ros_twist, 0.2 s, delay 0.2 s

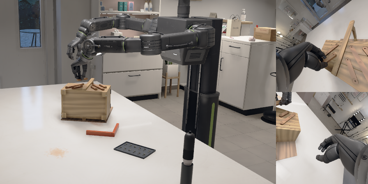R 522 -380 271, 0 0 -100, 98 17 0, 17, tips 12 25 105, 20 53 105, 5 54 105, -8 34 56, -17 33 50. L 586 -101 218, 0 0 -100, -40 92 0, 8, tips 13 -27 104, 20 -47 106, 5 -48 105, -8 -36 47, -18 -35 43. Base. Camera 1180 1558 622, -47 -84 -26, -88 48 4

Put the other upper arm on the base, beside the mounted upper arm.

right_twist: {linear: {x: 0.002, y: 0.001, z: -0.001}, angular: {x: 0.00, y: 0.00, z: 0.00}}
right_gripper: {position: 0.017}
right_thumb: {thumb_x: 0.000, thumb_y: 0.000, thumb_z: 0.000}
right_index: {index_x: 0.000, index_y: 0.000, index_z: 0.000}
right_middle: {middle_x: 0.000, middle_y: 0.000, middle_z: 0.000}
right_ring: {ring_x: 0.000, ring_y: 0.000, ring_z: 0.000}
right_little: {little_x: 0.000, little_y: 0.000, little_z: 0.000}
left_twist: {linear: {x: 0.002, y: 0.001, z: -0.001}, angular: {x: 0.00, y: 0.00, z: 0.00}}
left_gripper: {position: 0.000}
left_thumb: {thumb_x: 0.000, thumb_y: 0.000, thumb_z: 0.000}
left_index: {index_x: 0.000, index_y: 0.000, index_z: 0.000}
left_middle: {middle_x: 0.000, middle_y: 0.000, middle_z: 0.000}
left_ring: {ring_x: 0.000, ring_y: 0.000, ring_z: 0.000}
left_little: {little_x: 0.000, little_y: 0.000, little_z: 0.000}
cmd_vel: {linear: {x: 0.035, y: -0.130}, angular: {z: 0.00}}
